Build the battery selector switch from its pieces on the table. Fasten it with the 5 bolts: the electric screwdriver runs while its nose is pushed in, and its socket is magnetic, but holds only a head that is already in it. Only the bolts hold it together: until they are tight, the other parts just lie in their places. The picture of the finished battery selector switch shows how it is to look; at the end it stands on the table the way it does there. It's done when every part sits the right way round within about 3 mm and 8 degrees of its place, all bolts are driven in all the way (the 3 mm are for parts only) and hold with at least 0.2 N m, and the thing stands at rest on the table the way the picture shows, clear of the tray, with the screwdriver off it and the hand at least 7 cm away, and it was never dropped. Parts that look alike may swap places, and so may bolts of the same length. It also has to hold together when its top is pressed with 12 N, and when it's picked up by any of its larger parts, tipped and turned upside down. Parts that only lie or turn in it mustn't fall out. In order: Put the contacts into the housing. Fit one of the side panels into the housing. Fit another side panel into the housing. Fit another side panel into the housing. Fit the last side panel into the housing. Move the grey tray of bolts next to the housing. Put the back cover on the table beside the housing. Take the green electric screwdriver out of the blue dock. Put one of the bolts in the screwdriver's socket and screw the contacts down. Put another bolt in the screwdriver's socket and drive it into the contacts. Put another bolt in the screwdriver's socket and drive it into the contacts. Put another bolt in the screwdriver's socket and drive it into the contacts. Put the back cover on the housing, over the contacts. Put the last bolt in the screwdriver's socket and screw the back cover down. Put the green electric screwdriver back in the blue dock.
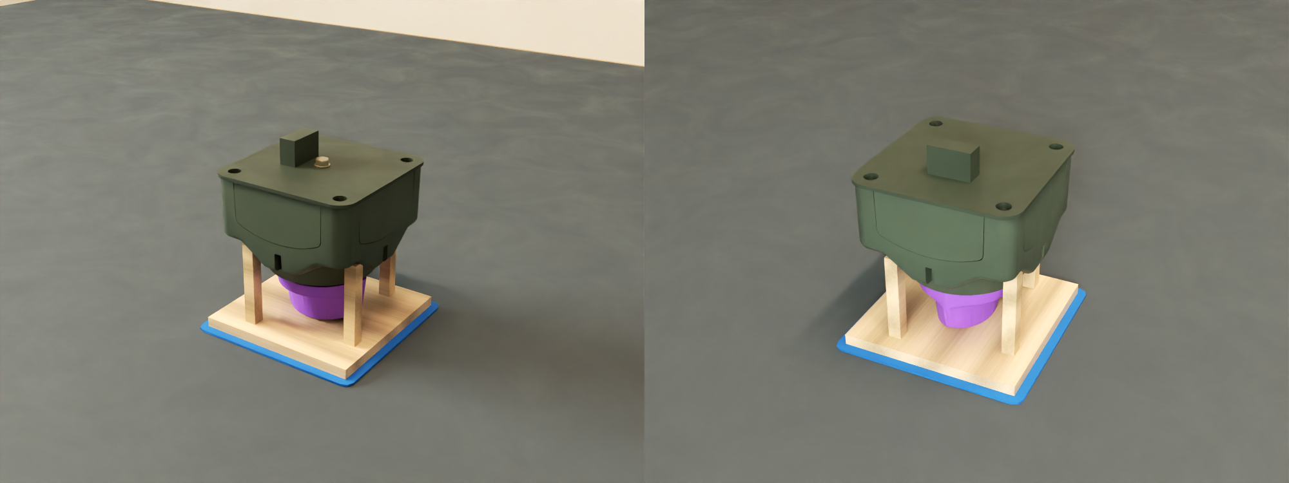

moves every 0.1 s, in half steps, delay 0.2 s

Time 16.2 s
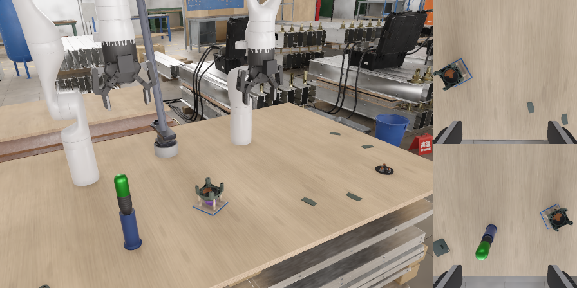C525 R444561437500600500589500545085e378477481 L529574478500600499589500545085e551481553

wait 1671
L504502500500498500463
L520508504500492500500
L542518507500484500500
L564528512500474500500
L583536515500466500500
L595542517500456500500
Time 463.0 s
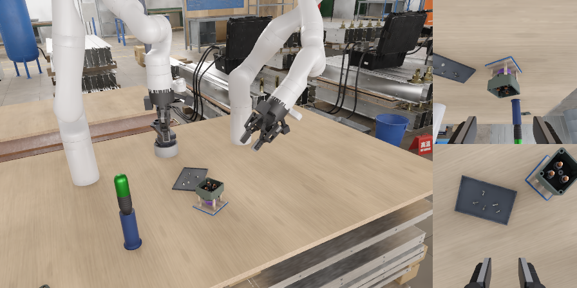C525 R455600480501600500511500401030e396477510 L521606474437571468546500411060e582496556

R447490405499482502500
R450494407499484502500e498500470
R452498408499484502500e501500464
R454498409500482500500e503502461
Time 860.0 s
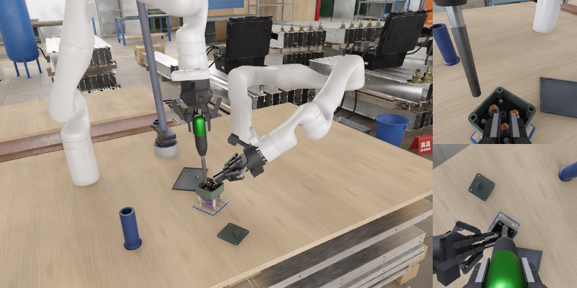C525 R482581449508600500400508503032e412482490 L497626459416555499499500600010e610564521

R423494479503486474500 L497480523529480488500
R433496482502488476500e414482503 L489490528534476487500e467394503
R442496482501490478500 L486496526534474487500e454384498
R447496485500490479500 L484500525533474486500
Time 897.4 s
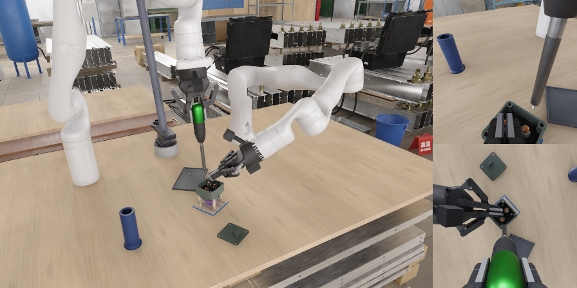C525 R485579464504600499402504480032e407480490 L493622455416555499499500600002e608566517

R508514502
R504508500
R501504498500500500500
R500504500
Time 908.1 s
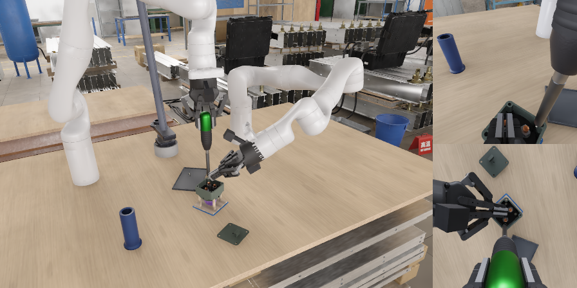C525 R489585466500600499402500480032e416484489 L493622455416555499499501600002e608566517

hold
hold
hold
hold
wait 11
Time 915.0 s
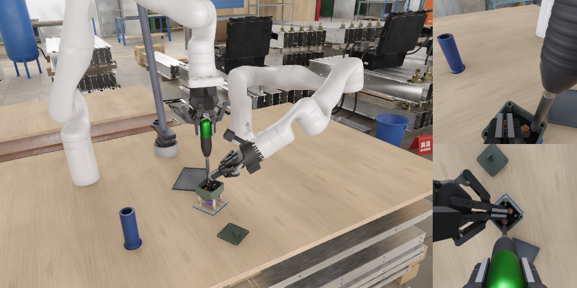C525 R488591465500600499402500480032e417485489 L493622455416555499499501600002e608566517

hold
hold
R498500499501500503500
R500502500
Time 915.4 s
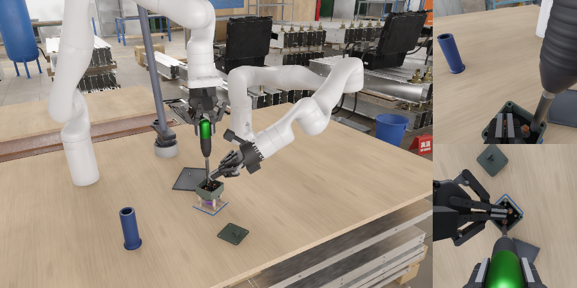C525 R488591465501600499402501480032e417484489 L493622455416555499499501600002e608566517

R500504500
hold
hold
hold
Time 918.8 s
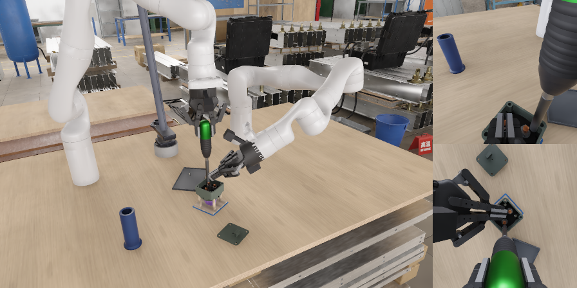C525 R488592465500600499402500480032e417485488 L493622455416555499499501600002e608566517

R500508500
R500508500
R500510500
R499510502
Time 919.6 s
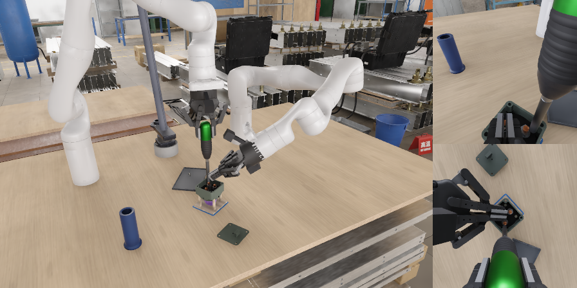C525 R488593465500600499402500480032e418485488 L493622455416555499499501600002e608566517

hold
hold
hold
hold
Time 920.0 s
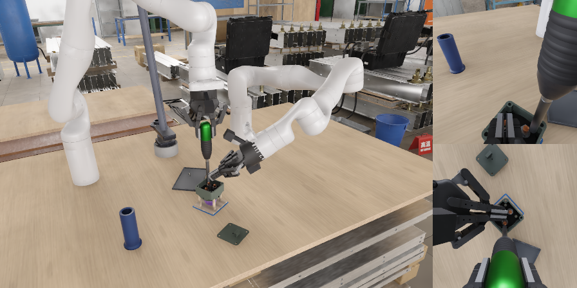C525 R488593465500600499402500480032e418485488 L493622455416555499499501600002e608566517

R500510500
hold
hold
hold
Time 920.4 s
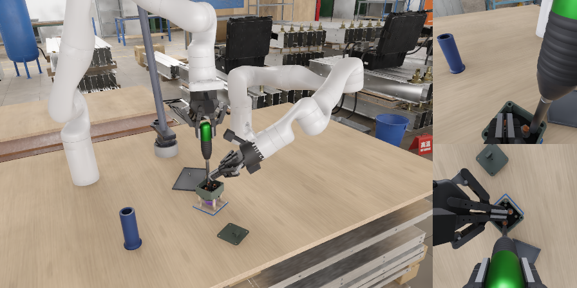C525 R488593465500600499402500480032e418485488 L493622455416555499499501600002e608566517

R499510502
hold
R499512502
hold
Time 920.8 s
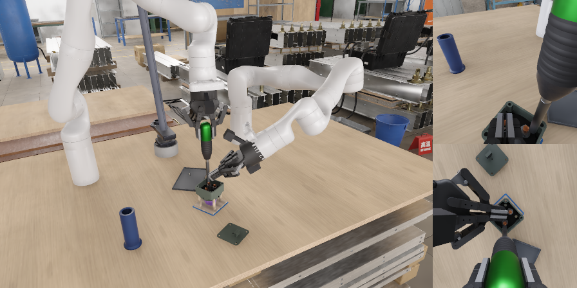C525 R488593465500600499402500480032e419485488 L493622455416555499499501600002e608566517

hold
L497502501
L491508500
L484516500
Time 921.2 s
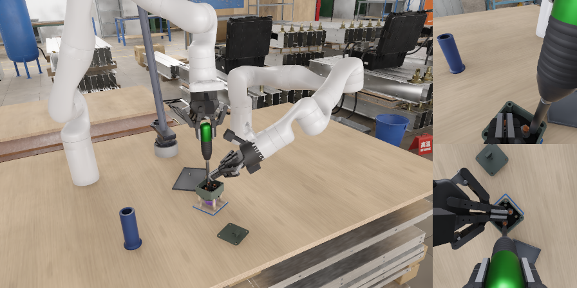C525 R488593465500600499402500480032e419485488 L493622455416555499499501600002e608566517

L479522500
L483524498
L489522499
R500510500 L494518499
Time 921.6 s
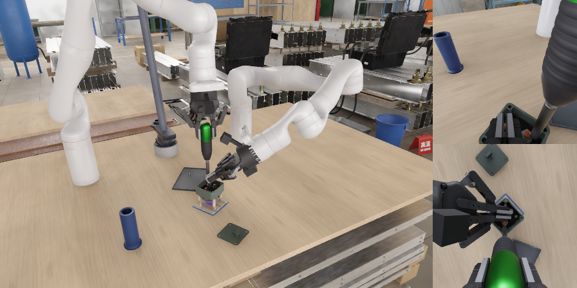C525 R488594465500600499402500480032e419485488 L490625455416555499499500600002e607567515

L496512500
R497512501 L497508501
L500504500
L500506500
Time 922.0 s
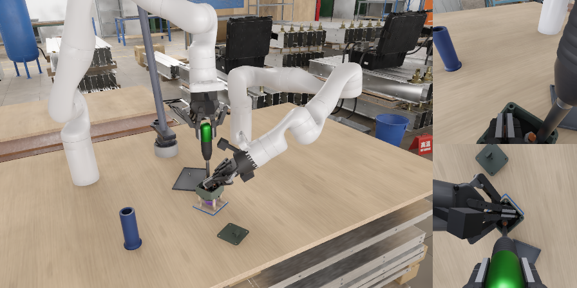C525 R488594465500600499402500480032e419485488 L488629454416555499499500600002e606570514

R500510500
L500508500
hold
hold
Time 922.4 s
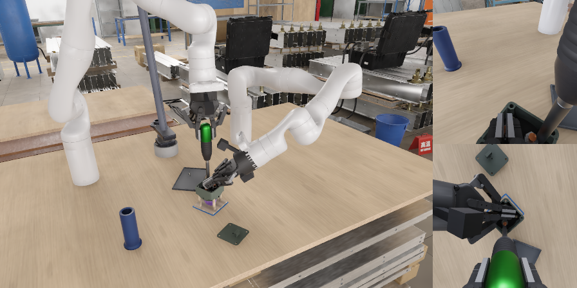C525 R488594465500600499402500480032e419485488 L488629454416554499499501600002e606570514

hold
hold
hold
hold
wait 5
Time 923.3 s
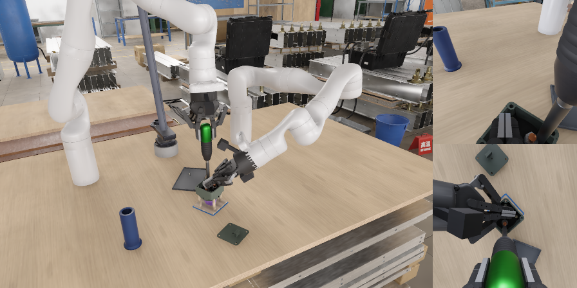C525 R488594465500600499402500480032e419485488 L488629454416554499499501600000e606570514

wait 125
R498508499
R498504499
R497496501
R499488502
R500480500
R501466498
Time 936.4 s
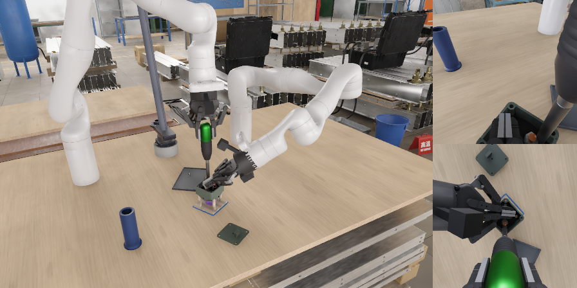C525 R488593465500600499402500480032e418485488 L488629454416554499499501600000e606570514

R504456497
R497456496 L500506500501500498504
R482460488501500494500 L502504501
R459470475502500488500 L504502502
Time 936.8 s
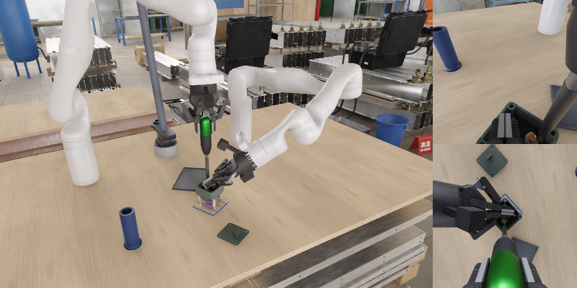C525 R488587465500600499402500480032e416484489 L488629454416554499499501600000e606570514

R439480462503500481500 L504490500
R427488458505500478500 L507480499
R427492458504500475500 L509474500
R431494460505500473500 L513472498498500499520
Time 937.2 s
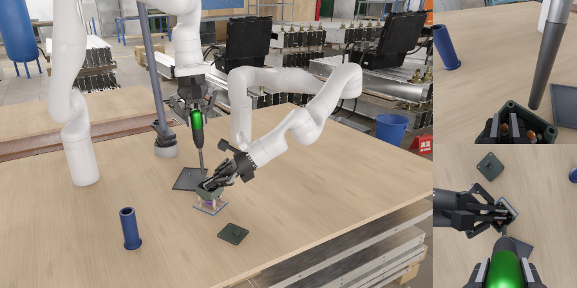C525 R479581459509600501403509480032e400478489 L489628454416555499499500600010e606569514

R436494463504500475500 L518472484494504490500
R439496462505502478500 L524476472489508478500
R444496465504500480500e449494511 L524480463487512470500
R444498465504500480500 L526494457485516465500
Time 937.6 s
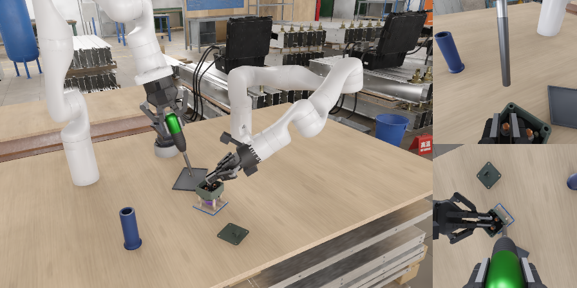C525 R466581452526597504405526480032e387476492 L492623453418557498499502600018e606564515

R443498467503500481500 L524504452482518461500
R443500467503500481500 L526512448484522455500
R447500471503500486500 L530516441483528448500
R451500473504500488500 L532520433481532442500
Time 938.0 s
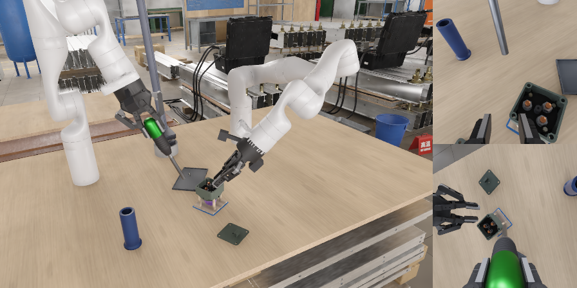C525 R454581445539592507410540481032e378475495 L497621445434575499512512599030e596549508

R464498478503500490500 L533524431485534440500
R478500486 L531526435488534441500e377476433
R489500494 L528528440492530448500
R496500498500500500500 L525532450496524457500
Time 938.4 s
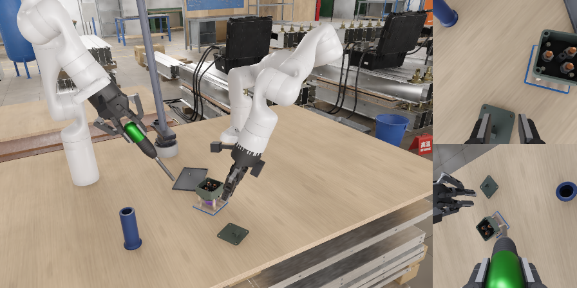C525 R444581439548587509415549482032e377475495 L504626430471596500542513590030e568536492

L514534469498518470500
L509530484499510481500
L504518493499504490500
hold
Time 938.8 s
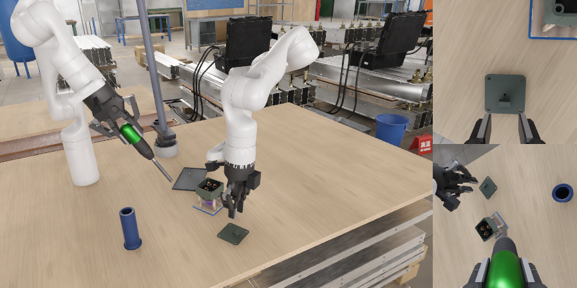C525 R443581438548587509415549482032e377475495 L508632421497600500558502582030e554538485

hold
hold
hold
hold
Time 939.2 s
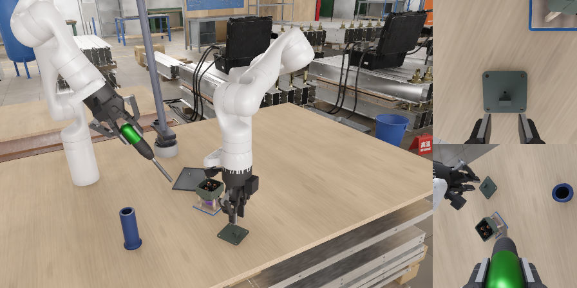C525 R443581438548587509415549482032e377475495 L509634421500600499558501581030e553538484

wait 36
L500504500
L500516500
L499532502
L499544502
L498542499
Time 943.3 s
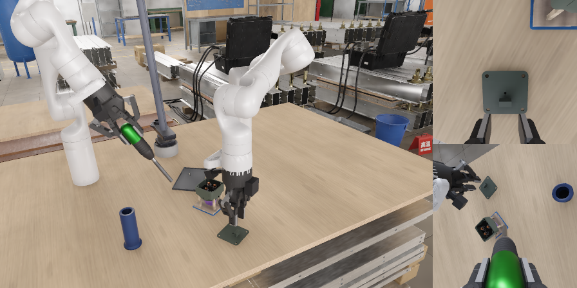C525 R443581438548587509415549482032e377475495 L509637421500600500558500581030e553540484

L499532497
L498522499
L500514500
L501510503
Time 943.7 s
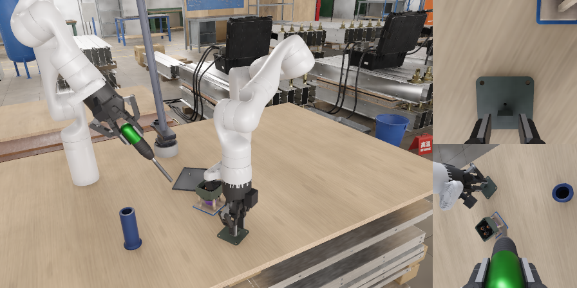C525 R443581438548587509415549482032e377475495 L508644421500600500558500581030e553543482

L502506501
L500504500
L500504500
L500504500500500500470
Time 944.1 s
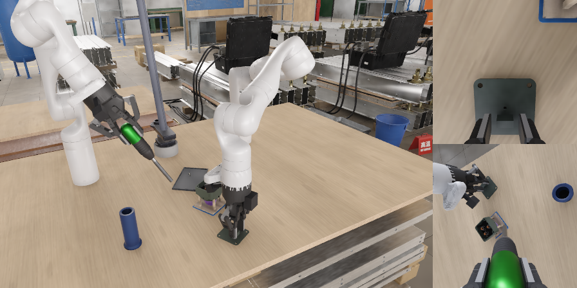C525 R443581438548587509415549482032e377475495 L508646421500600499558501581030e553544482

hold
L500500500
hold
hold
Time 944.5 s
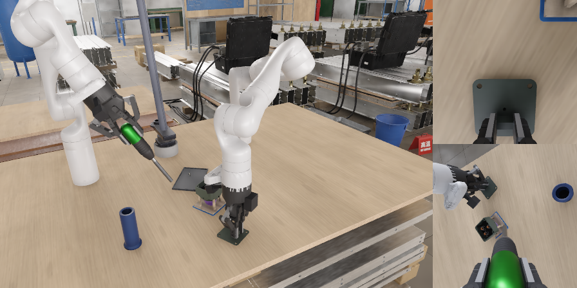C525 R443581438548587509415549482032e377475495 L508646421500600499558500581017e553544482

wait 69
L500498500
L500496500
L500490500
L500480500
L498468504
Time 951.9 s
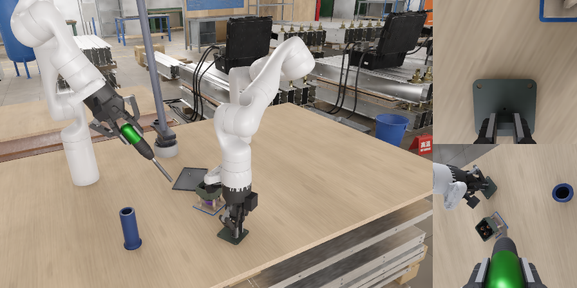C525 R443581438548587509415549482032e377475495 L508646421500600499558500581017e553544482

L492454514
L487446532e507462520
L480442550
L475442564
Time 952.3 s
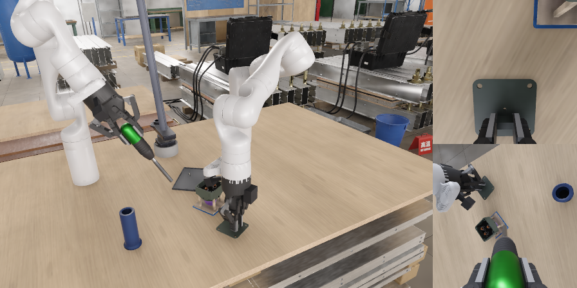C525 R443581438548587509415549482032e377475495 L508639422500600499558501581017e553540484

L469446570
L469450574
L468456580e504450534
L467464578
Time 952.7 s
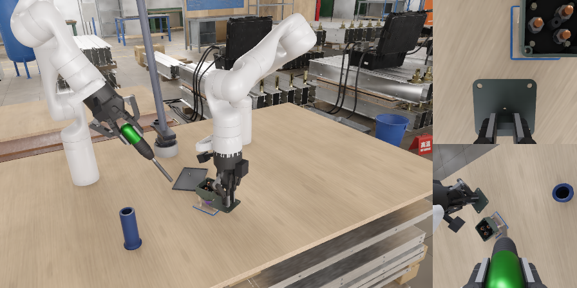C525 R443581438548587509415549482032e377475495 L503627434500600499558501581017e555528491

L471482566
L477498551
L486514534
L494518519
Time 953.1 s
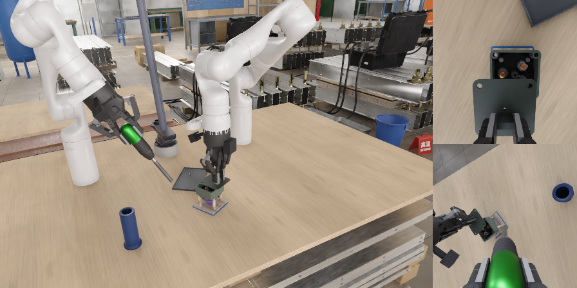C525 R443581438548587509415549482032e377475495 L496620450500600499558501581017e555518498

L498516508
L499510502
L498508499
L498506499
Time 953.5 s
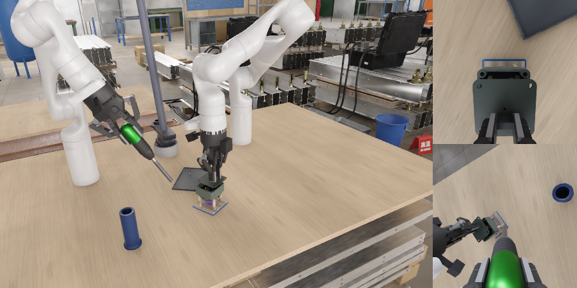C525 R443581438548587509415549482032e377475495 L494623455500600500558500581017e555517498

L498504499
L500502500
L500502500
hold
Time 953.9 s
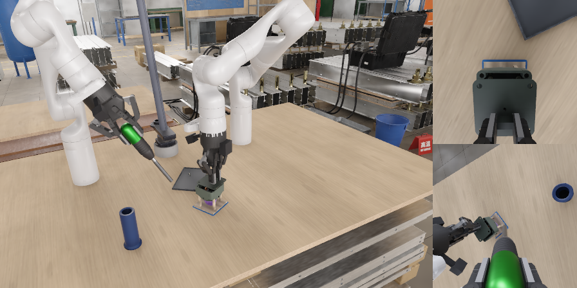C525 R443581438548587509415549482032e377475495 L494625455500600500558500581017e555518498

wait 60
L499502502
L496504503498500499500
L494506503
L494504503499502497500
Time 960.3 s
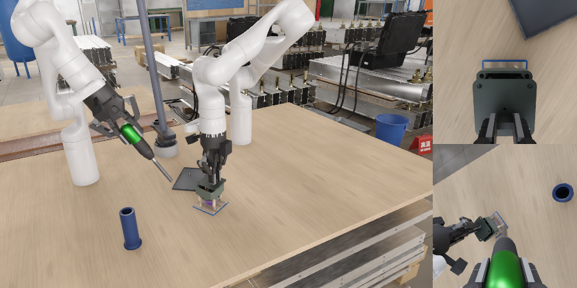C525 R443581438548587509415549482032e377475495 L494625455500600500558500581017e555518497

L496504503
L496506503
L499508502
L499506502
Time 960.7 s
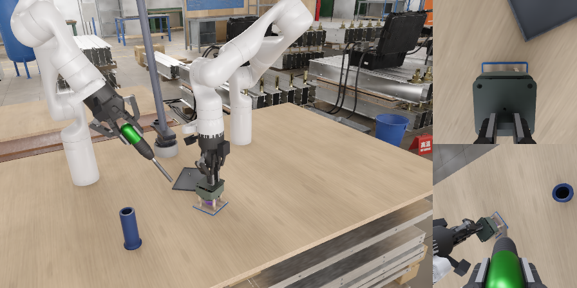C525 R443581438548587509415549482032e377475495 L493626456501600499559500581017e553518497

L497504501
L498504499
L500504500
L500504500
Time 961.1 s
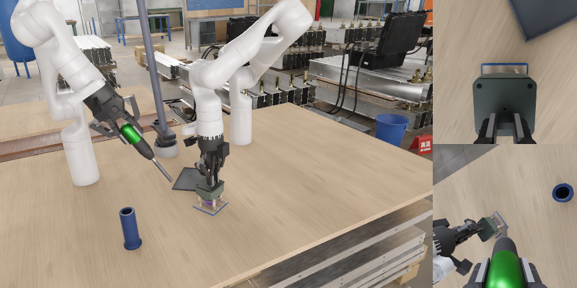C525 R443581438548587509415549482032e377475495 L492627456501600499559500581017e553518496

L500506500
hold
hold
L502504501
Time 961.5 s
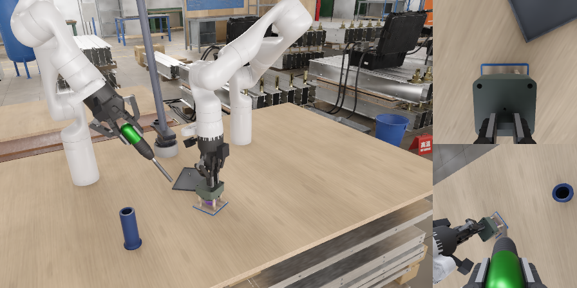C525 R443581438548587509415549482032e377475495 L492628456502600499559500581017e552518496

L501504503
L499504502
hold
L498504499
hold
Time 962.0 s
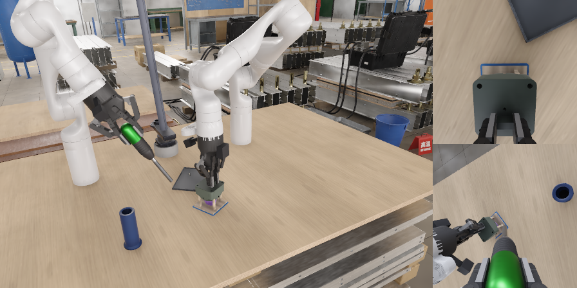C525 R443581438548587509415549482032e377475495 L492628456502600499559500581017e552518496

L500506500
L499506502499500502514
L499504502499500502513
hold
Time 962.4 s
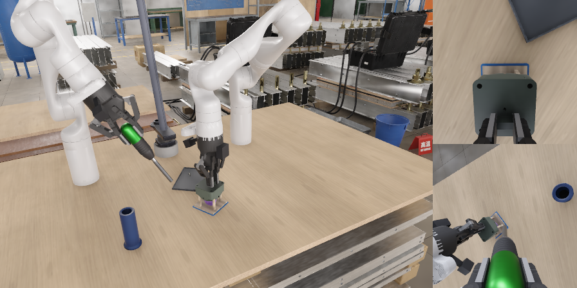C525 R443581438548587509415549482032e377475495 L492628456502600499559500581017e552518496

hold
hold
hold
L500498500
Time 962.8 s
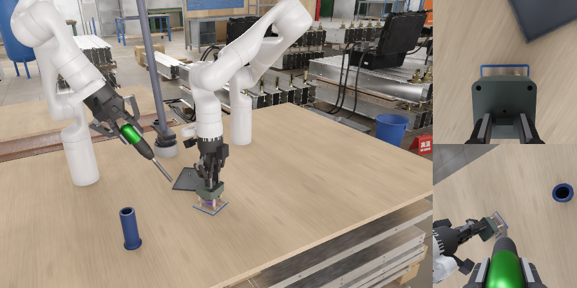C525 R443581438548587509415549482032e377475495 L492629456501600499559500581030e552518496

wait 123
L500498500
L501494498
L501486498
L501476498
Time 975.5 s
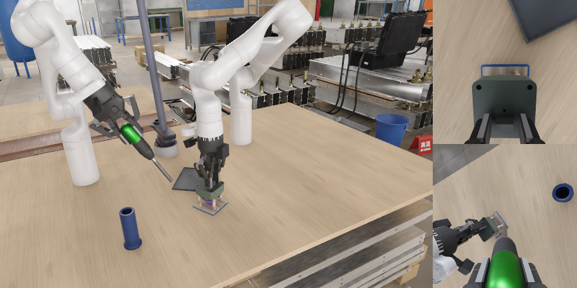C525 R443581438548587509415549482032e377475495 L492628456501600499559501581030e553518496

L497470505500502500480
L488470526501508498500e501486512
L478480549501516498500
L466496571502526501500
